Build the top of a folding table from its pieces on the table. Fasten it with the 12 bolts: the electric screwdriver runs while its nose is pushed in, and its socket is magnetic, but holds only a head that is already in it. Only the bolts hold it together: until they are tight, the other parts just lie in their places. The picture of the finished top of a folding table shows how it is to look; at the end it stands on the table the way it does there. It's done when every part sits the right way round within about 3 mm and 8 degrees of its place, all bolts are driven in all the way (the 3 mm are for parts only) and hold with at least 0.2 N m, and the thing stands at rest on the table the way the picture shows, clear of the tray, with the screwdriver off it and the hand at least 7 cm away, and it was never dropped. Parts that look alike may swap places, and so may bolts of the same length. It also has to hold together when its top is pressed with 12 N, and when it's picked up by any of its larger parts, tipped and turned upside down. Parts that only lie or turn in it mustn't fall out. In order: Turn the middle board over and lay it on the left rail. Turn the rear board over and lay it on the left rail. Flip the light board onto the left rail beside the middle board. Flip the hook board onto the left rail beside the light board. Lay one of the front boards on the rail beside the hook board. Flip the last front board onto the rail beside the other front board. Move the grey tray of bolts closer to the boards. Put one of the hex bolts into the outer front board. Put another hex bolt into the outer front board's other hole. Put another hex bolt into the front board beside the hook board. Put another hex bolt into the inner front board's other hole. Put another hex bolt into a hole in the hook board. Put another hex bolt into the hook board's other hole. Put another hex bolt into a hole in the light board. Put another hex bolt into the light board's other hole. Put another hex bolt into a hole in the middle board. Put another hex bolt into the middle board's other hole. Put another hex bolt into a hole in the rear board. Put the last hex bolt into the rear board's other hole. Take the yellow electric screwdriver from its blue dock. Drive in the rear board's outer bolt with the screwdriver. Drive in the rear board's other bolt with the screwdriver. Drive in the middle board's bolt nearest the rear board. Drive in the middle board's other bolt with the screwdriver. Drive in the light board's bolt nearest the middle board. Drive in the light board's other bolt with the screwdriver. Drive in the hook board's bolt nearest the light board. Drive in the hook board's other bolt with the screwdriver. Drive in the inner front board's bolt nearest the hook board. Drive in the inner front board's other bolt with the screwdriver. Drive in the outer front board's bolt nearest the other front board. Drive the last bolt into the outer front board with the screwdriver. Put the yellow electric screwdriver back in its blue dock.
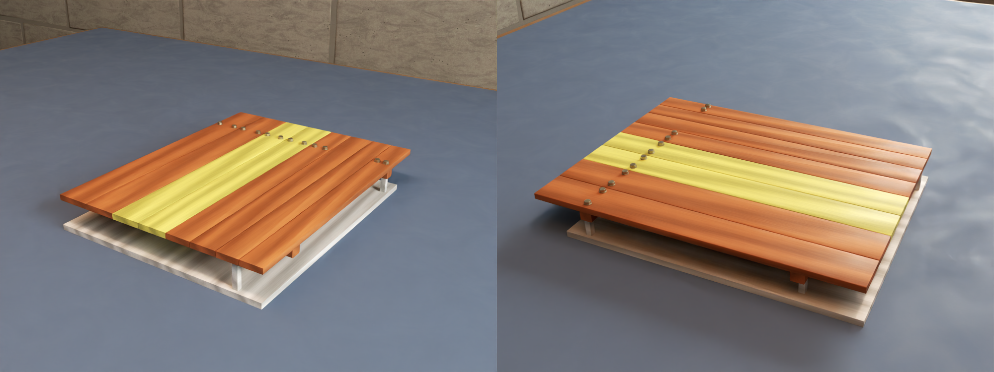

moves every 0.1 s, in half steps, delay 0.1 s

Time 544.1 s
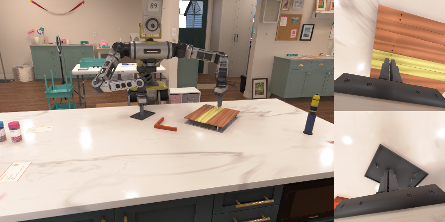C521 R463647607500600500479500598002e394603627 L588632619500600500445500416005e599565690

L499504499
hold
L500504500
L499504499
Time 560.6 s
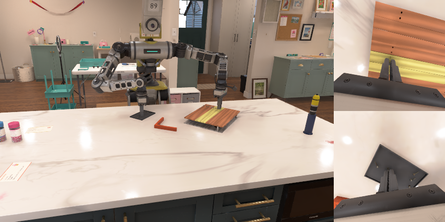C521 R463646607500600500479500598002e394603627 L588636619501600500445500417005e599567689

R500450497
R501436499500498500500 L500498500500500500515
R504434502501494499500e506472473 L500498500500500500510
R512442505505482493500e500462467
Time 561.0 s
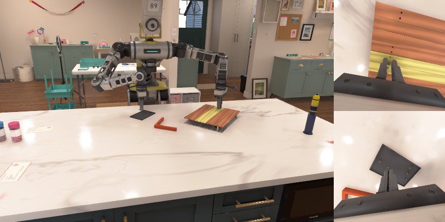C521 R463635607501600500478500598002e395600624 L588636619501600500445501417019e599567689

R527462506508462488500e495456467
R538480509510446481500
R548492511509434474500
R552498513507426466500 L500500500
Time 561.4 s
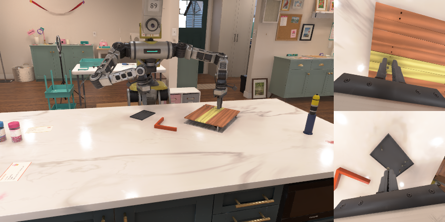C521 R471627609513599509443500582002e395593618 L588636619501600500445500417015e599567689

R555498513503426465500 L500492500
R555498513501426462500 L497480500
R555500513496428460500 L489468502500502500500
R553498511492430459500 L470462503500508500500
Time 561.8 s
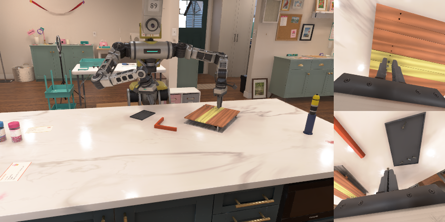C521 R482627612531592522411520541002e398594618 L587632619501600500444501417015e599565689

R552496513490432456500 L445464504500512500500
R550494514487432453500 L425468506500516500500
R552494513483434451500 L410468505501518501500
R552496513480438448500 L406468506501520501500
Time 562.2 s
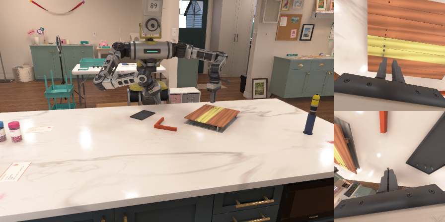C521 R492626614545583532413549497002e400596619 L574625620501600499437500423015e599565688

R552496513479442446500 L408468508501520501500
R550496511475444445500 L408468508500520500500
R550496511471446443500 L406470506499520501500
R549496510469450442500 L410474505500520503500
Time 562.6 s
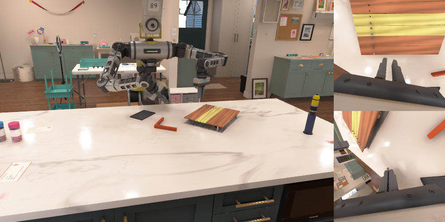C521 R503625616560568542448573455002e404600621 L554618622501600499426500433015e597566681

R552494510468454440500 L422480506501516501500
R552494510465456437500 L440490505501512501500
R550494511464460436500 L464500502501508501500
R549494513461464436500 L484504501500504500500
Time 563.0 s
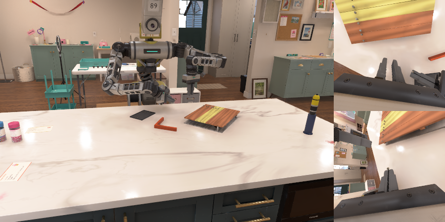C521 R514624619571550550502569428002e411605624 L539615623500600500419500442015e593568671

R549494513460468434500
R549494510460474434500 L499500501
R549494513458478435500
R549496515461482441500
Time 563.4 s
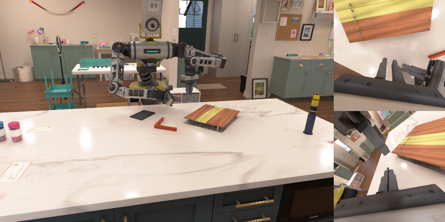C521 R526623621579526555549528417002e423611631 L538615623500600500418500443015e592568670

R547498520469488453500
R540500521480494469500
R530502516489498485500
R519502510
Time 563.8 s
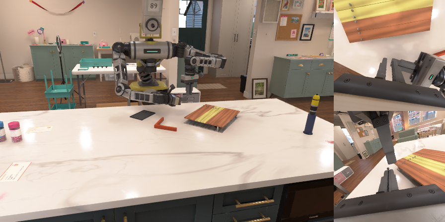C521 R534622625581516557557501418002e430613634 L538615623500600500418500443015e592568670

hold
R501502501
hold
hold
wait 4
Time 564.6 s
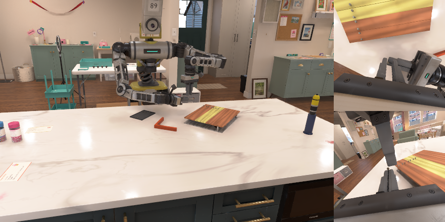C521 R536623626581516557557500418002e432613635 L538615623500600500418500443015e592568670

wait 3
L500502500
L498506504
L495512507
L495518507
L495520507
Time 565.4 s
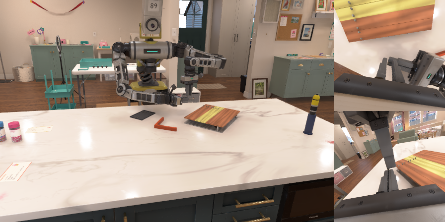C521 R536623626581516557557500418002e432613635 L537617624500600500418500443015e592569670

L498516504
L499512501
hold
hold
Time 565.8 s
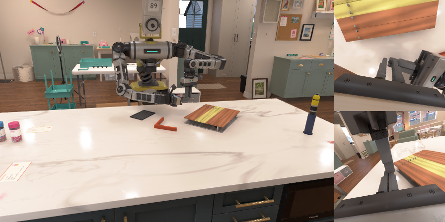C521 R536623626581516557557500418002e432613635 L537620624500600500418500443015e592570671

L500502500500500500495
hold
hold
hold
L500502500500500500490
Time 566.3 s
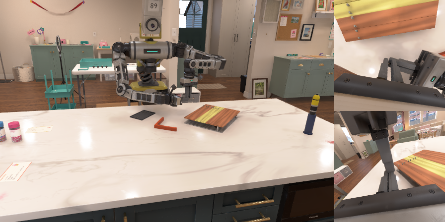C521 R536623626581516557557500418002e432613635 L537620624500600499418500443010e592570671

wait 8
R500498500
hold
hold
hold
hold
hold
R500498500501500499500
R500498500501500499515
R500498500501500499508
